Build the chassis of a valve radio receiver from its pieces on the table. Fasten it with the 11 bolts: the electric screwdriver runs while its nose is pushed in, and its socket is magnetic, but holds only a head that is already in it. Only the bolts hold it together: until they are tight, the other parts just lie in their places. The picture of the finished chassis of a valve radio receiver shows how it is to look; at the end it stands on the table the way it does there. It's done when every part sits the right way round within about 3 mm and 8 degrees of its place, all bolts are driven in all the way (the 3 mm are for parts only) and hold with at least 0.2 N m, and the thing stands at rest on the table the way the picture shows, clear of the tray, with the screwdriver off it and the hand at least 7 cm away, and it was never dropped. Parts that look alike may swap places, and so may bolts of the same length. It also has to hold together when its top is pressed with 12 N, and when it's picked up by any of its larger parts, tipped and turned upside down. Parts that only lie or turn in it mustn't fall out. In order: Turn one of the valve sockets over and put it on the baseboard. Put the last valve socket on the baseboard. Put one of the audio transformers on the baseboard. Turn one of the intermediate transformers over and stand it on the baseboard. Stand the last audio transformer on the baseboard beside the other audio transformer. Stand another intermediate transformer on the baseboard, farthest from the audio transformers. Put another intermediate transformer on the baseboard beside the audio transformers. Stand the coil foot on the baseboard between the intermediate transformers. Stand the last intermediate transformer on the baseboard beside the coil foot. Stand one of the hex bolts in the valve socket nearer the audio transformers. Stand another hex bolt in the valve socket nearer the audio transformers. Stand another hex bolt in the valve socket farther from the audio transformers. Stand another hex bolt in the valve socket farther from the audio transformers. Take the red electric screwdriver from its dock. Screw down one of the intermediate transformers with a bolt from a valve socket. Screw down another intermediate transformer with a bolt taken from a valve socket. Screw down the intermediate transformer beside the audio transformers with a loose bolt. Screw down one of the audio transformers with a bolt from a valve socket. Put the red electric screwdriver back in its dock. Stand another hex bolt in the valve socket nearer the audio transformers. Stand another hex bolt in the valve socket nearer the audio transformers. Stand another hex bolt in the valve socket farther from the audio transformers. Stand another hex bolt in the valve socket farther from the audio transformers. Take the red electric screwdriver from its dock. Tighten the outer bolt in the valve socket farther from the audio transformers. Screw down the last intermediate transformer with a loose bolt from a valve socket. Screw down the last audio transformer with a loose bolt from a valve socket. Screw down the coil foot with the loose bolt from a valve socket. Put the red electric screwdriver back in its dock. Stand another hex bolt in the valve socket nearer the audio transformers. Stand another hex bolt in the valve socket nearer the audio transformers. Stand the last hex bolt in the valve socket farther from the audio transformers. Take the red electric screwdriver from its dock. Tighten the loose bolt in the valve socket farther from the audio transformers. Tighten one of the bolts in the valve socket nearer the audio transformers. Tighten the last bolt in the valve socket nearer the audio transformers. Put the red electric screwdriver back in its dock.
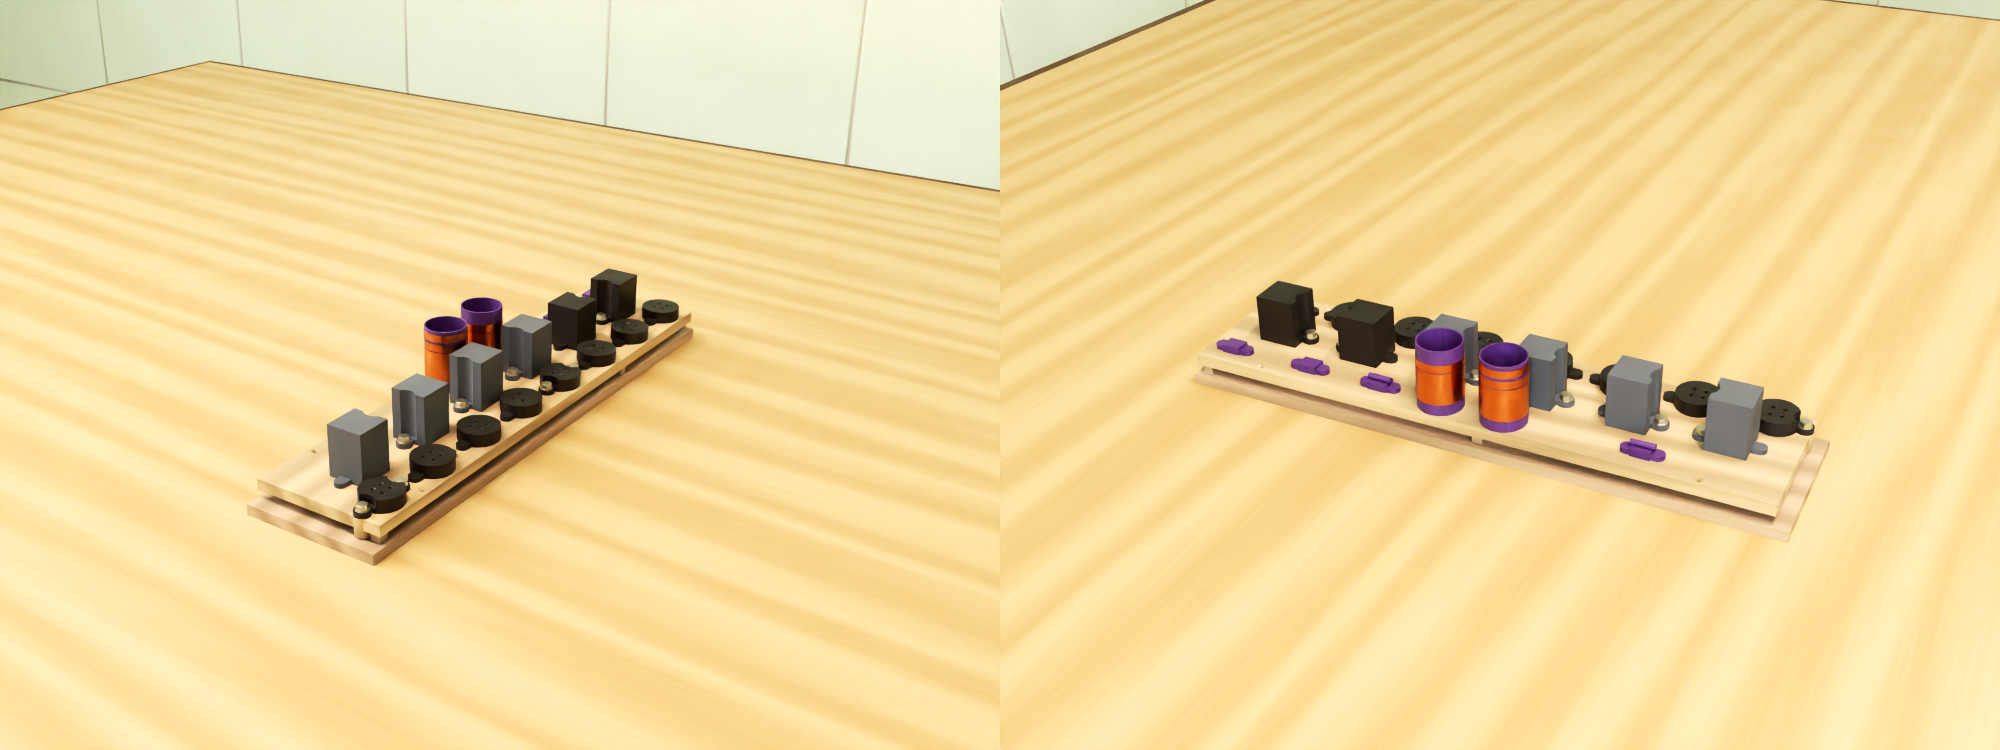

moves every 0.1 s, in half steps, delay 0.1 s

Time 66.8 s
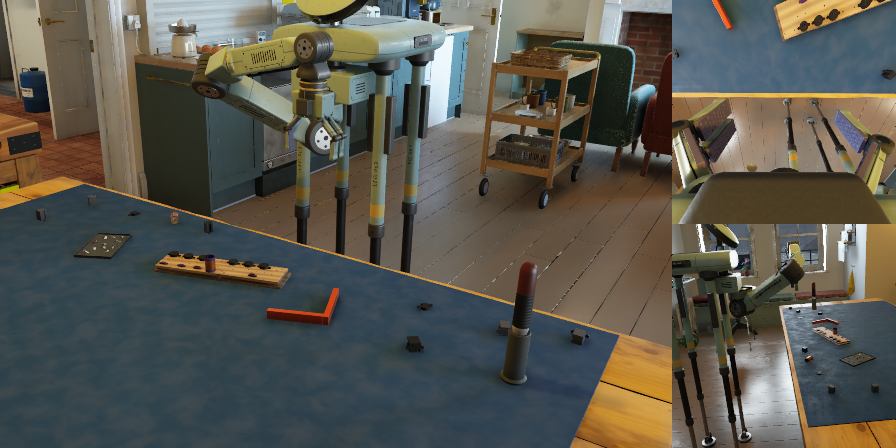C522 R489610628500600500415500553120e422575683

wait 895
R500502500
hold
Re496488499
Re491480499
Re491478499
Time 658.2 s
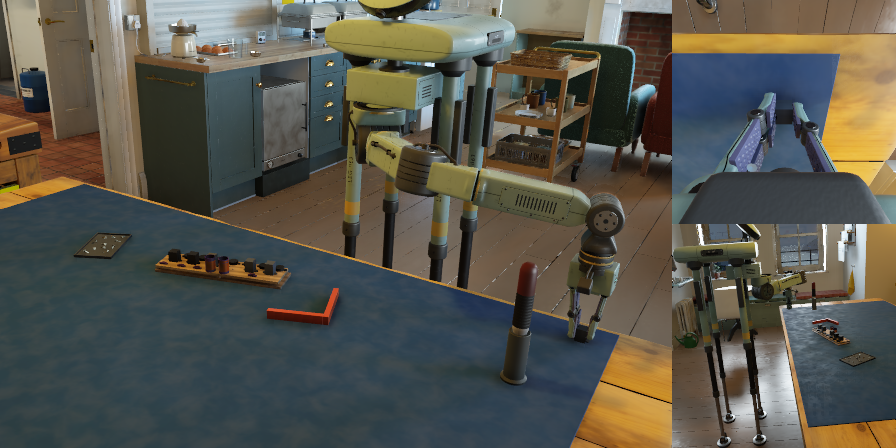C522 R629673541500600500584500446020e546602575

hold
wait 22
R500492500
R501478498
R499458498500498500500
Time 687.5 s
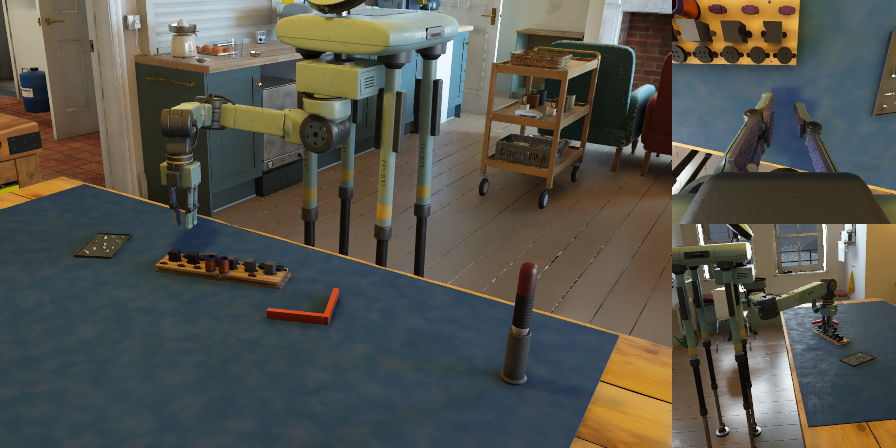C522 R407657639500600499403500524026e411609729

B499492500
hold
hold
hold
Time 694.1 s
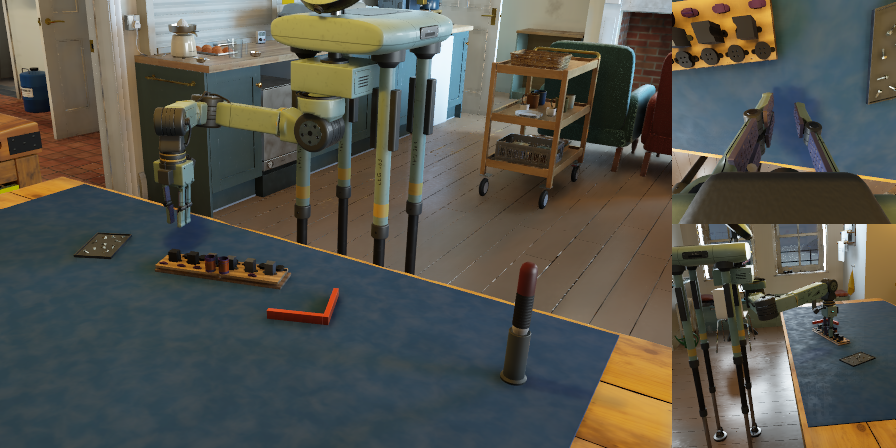C522 R403657642500600499408500540025e408608732

R477502501500570500500
R475500501500574500500
R475500501500576500500
R475498499500576500500
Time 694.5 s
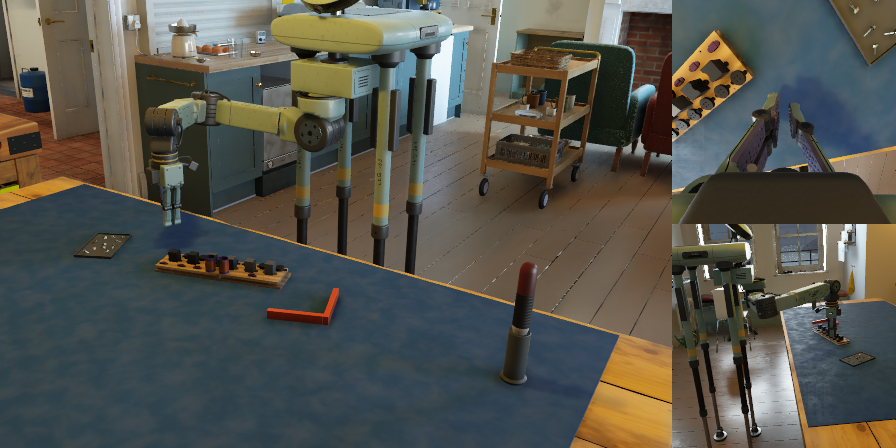C522 R397658642500600500447500585012e408606732

R475498499500576500500
R473500500500574500500
R473502502500574500500
R474502504500576500500
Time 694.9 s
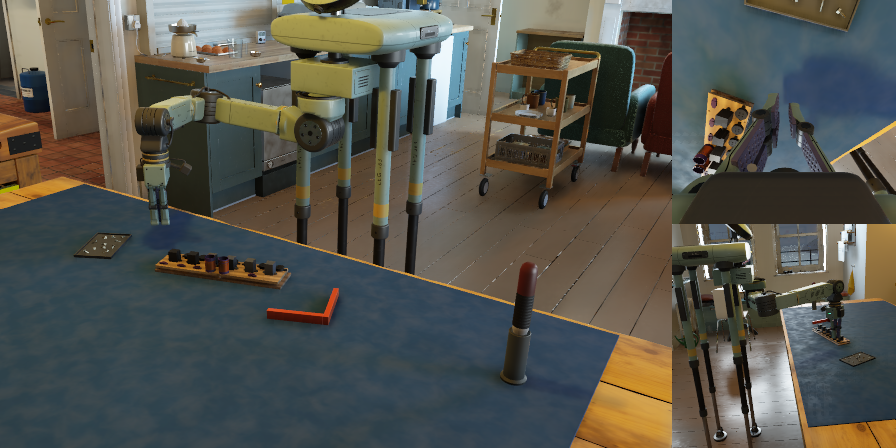C522 R392657642500600500495500600012e408605731

R474502504500576500500
R473502502500576500500e499500496
R473500502500576500500
R474500504500576500500
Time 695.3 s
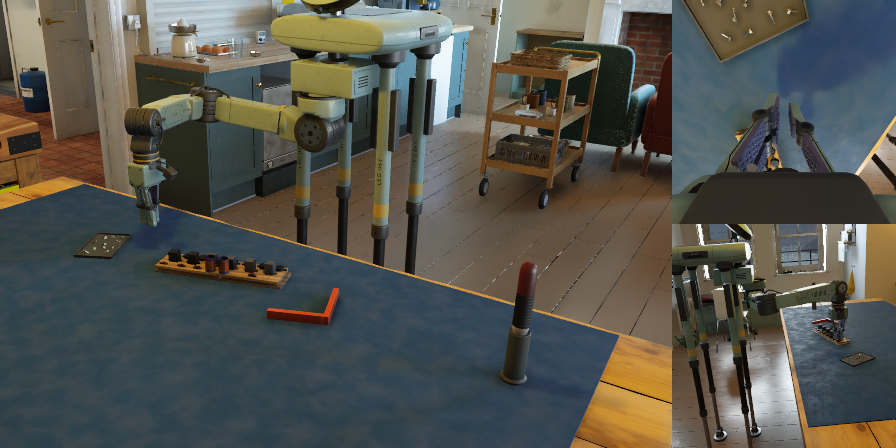C522 R386658643500600500550500587012e408604731

R474500504500576500500
R474502504500576500500
R474502504501576502500
R473500502501576502500
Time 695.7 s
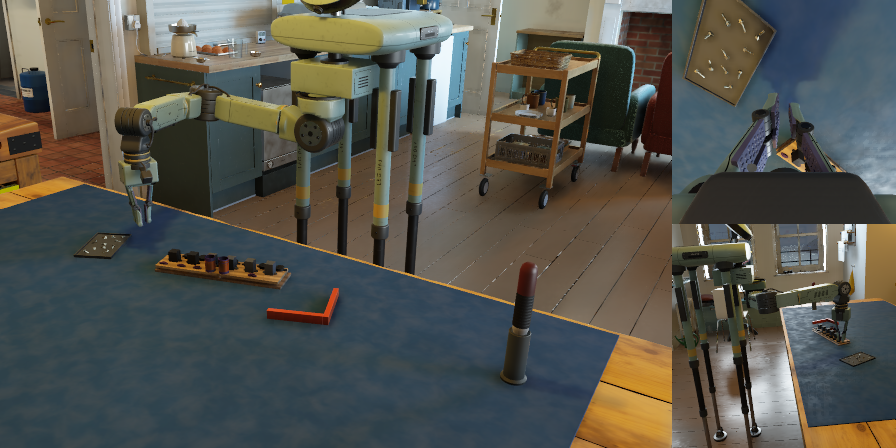C522 R380658644500600500589500545012e408602730

R473500500500576500500
R473500500500576500500
R473502502500576500500
R473500502500576500500
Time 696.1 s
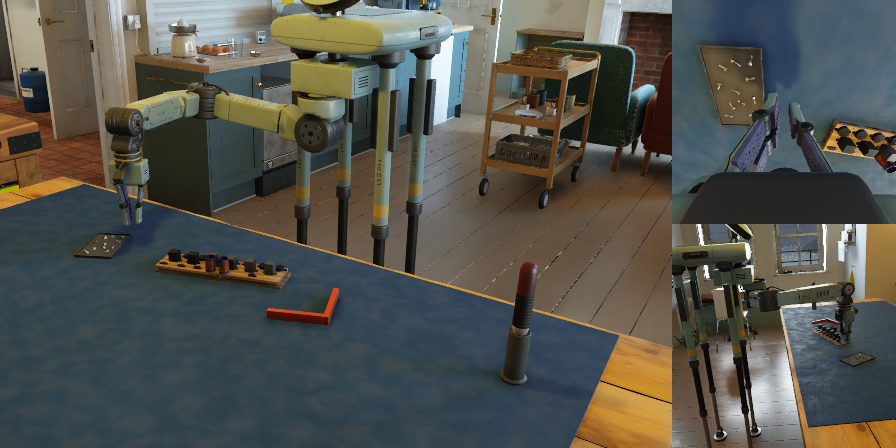C522 R373658644500600500598500482012e407600728

R473500502500576500500e498500492
R473500502500576500500
R473500500501574502500
R471500501501574502500
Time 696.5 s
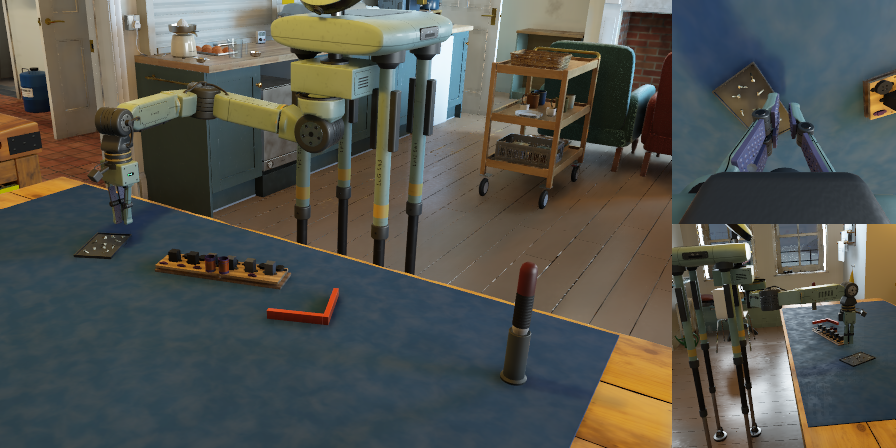C522 R368658645501600500577499436012e407600727

R471502501500576500500
R473502502500576500500
R474500504500578500500
R474500504500578500500
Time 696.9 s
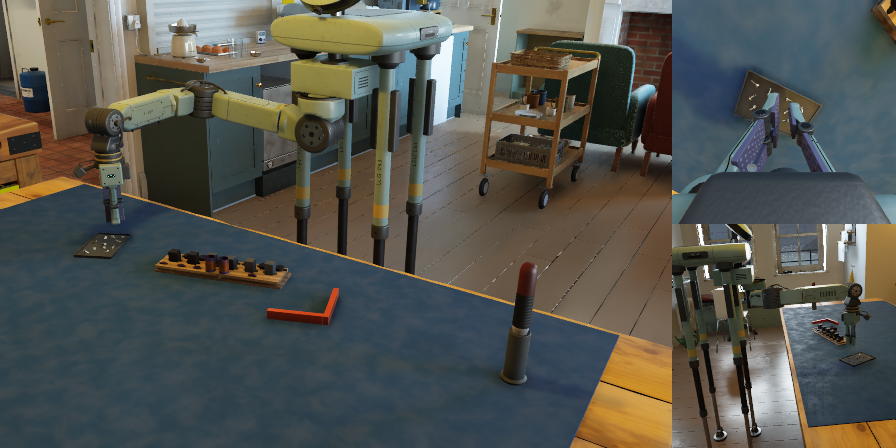C522 R362659645500600500530500405012e406598724

R474500504501576502500
R474500504501574502500
R474502504500574500500
R473506502500570500500
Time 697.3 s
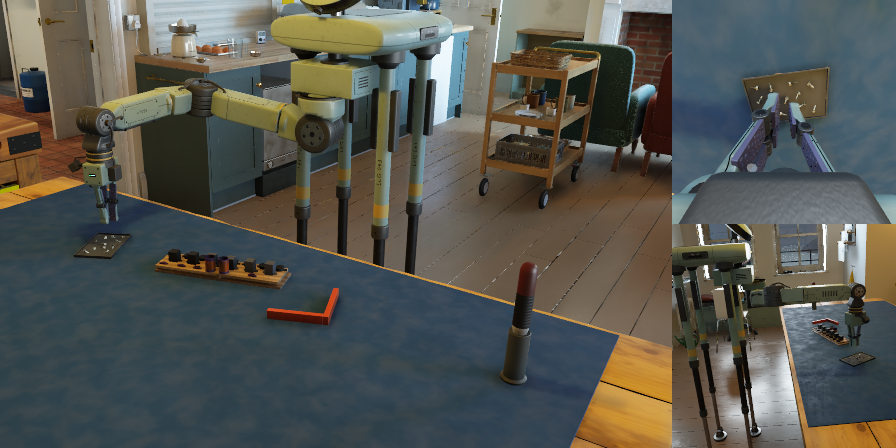C522 R356659646500600500473500404012e406597722

R482520501500554500500e496512493
R490534501501536502500
R497544503501518502500
R499544502
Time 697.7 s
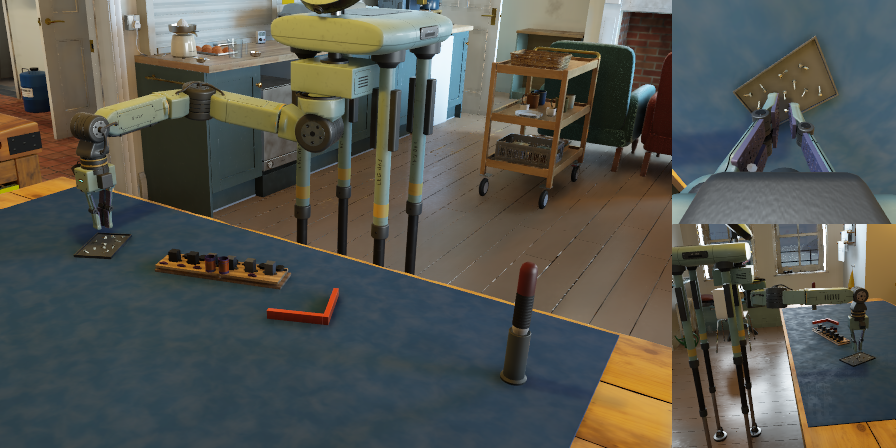C522 R353664646500600500441500420012e405599720

R501538502
R500530500
R499518498
hold
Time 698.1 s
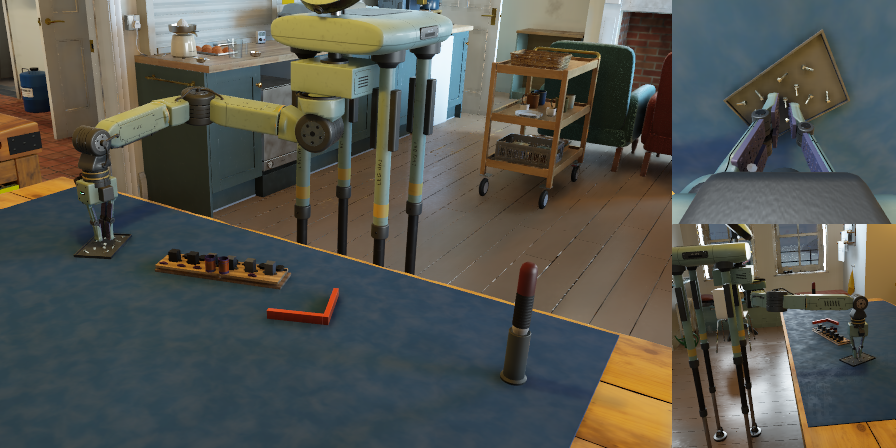C522 R353672646500600500440500420012e405602720

hold
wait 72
R500502500
R500506500500498500500
R500510500500494500500
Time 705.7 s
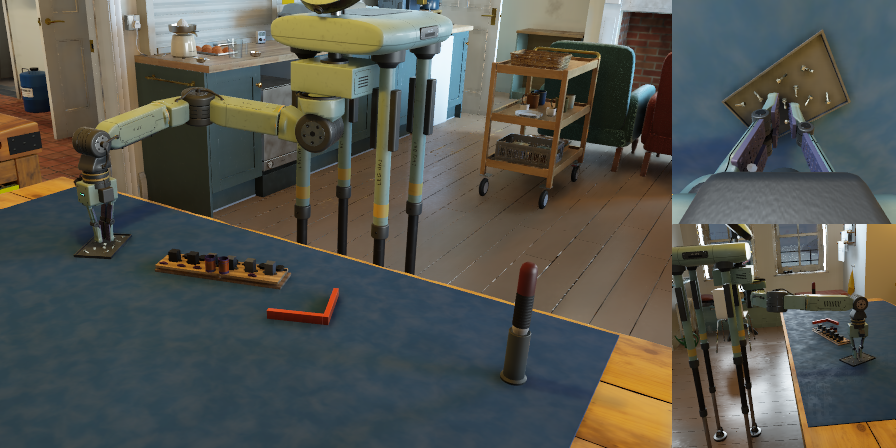C522 R353672646499600500440500420012e404603720

R500510500500494500500
R499508498
R499506498
R499506498
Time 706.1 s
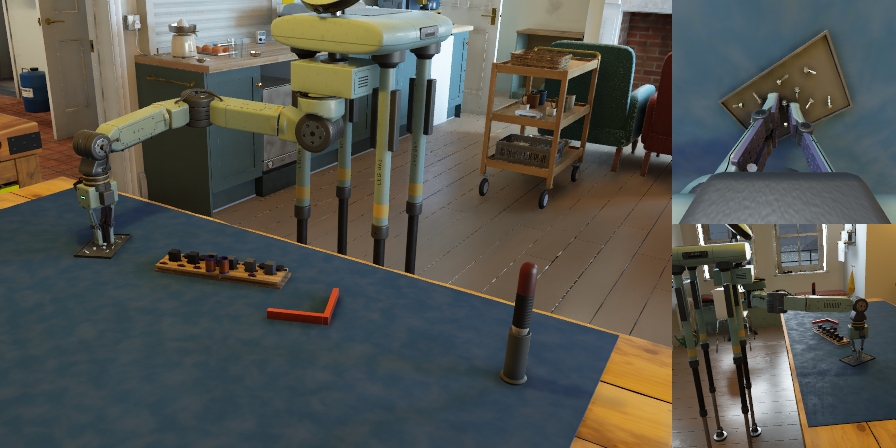C522 R353674646500600500442500418012e404604720

R500506500
hold
R500504500
hold
R500504500500500500494
